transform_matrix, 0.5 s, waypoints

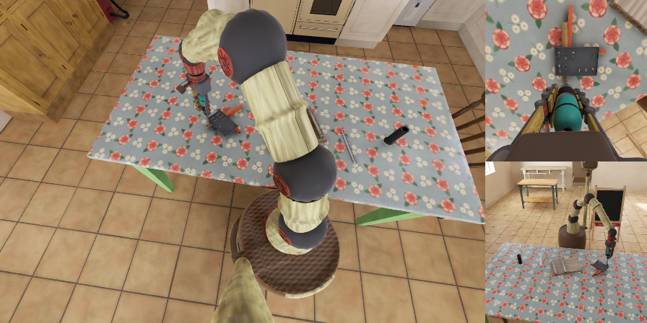R 639 157 921, -2 3 -100, -88 -47 1, 34. Base. Camera 31 173 1623, 38 -13 -91, -31 -95 0
matrix: 0.467 -0.884 -0.024 0.639 -0.884 -0.467 0.033 0.157 -0.040 0.006 -0.999 0.921; gripper: 0.034
base: 0.000 0.000 0.000

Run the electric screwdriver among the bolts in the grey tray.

matrix: 0.470 -0.882 -0.033 0.637 -0.881 -0.471 0.032 0.157 -0.044 0.014 -0.999 0.916; gripper: 0.000
